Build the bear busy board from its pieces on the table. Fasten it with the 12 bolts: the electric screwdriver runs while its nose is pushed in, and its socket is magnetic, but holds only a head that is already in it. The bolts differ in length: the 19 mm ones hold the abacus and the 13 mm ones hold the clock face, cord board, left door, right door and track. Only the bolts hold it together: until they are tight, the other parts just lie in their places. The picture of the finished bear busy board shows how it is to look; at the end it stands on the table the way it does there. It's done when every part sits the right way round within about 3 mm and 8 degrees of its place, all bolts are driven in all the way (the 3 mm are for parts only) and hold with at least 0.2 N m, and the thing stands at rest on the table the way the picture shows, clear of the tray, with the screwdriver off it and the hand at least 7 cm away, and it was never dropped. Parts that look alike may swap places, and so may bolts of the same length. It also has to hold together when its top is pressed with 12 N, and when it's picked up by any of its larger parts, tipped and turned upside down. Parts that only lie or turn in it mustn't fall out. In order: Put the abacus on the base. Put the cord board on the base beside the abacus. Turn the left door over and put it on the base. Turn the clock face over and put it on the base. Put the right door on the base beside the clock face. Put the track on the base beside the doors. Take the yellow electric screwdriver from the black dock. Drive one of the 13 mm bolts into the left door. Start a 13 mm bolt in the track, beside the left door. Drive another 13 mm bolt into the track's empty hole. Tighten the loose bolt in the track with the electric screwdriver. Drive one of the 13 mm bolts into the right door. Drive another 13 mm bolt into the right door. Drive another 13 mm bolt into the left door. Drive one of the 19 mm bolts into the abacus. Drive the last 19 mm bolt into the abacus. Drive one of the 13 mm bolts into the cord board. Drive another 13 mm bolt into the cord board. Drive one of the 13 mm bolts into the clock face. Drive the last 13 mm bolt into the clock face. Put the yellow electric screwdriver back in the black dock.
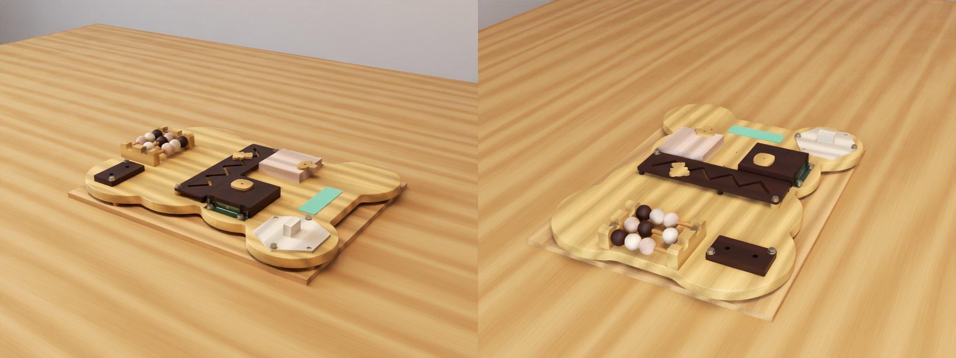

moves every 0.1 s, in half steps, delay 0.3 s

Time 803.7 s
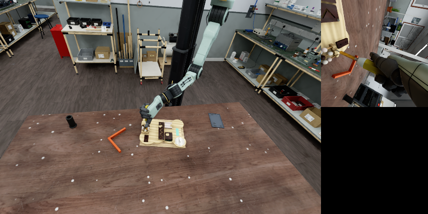C542 R476660403408537514489509401000t580614595i528540585m507538570r484537560e575636498

hold
hold
hold
hold
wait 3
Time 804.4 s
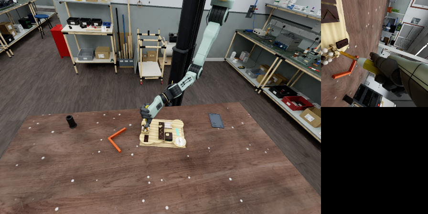C542 R477660403408538513489509401000t580614595i528540585m507538570r484537560e575636498

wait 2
R502504499
R502510499499500498500
R502510499
R500506500
R500502500
R498500501
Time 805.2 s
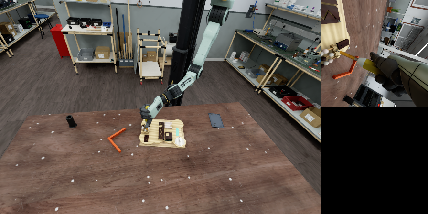C542 R477662403408538513489509401000t580614595i528540585m507538570r484537560e575636498

R501500502
R505502504
hold
R505502504
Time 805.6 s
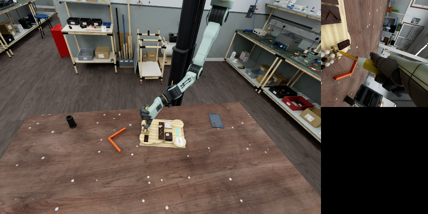C542 R476663403408538513489509401000t580614595i528540585m507538570r484537560e575636498

hold
R504498503
R503498501
R499498498
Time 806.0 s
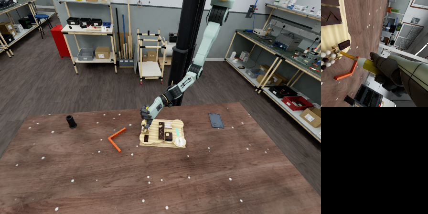C542 R477663403408538513489509401000t580614595i528541585m507538570r484537560e575637499

R498498496
R498500496
hold
hold
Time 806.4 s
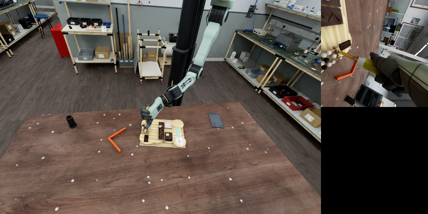C542 R477663403408538513489509401000t580614595i528540585m507538570r484537560e575636498

hold
hold
hold
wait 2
R500502500
